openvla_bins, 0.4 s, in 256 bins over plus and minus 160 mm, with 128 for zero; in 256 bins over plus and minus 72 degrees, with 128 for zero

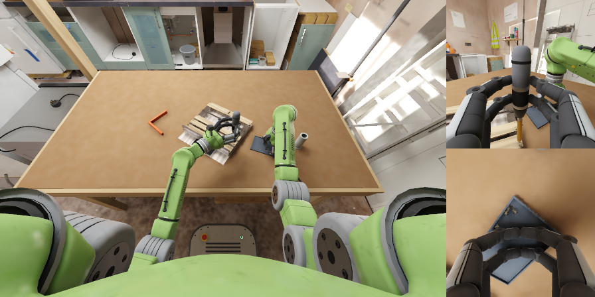R 251 -1 823, 3 52 85, 32 81 -50, 0, tips 18 -7 130, 18 6 130, -18 7 131, -18 -7 131. L 48 -100 658, 76 -55 34, 65 65 -40, 22, tips 18 20 145, 18 -19 145, -18 -19 146, -18 20 146. Base. Head 0 58. Camera 1460, 0 -53 -85

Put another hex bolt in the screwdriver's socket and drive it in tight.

128 125 123 128 128 128 0 128 132 125 128 121 124 128 122 123 128 134 123 128 128 128 128 128 128 15 128 128 128 128 128 128 128 128 128 128 128 128 128 128 128 128 128
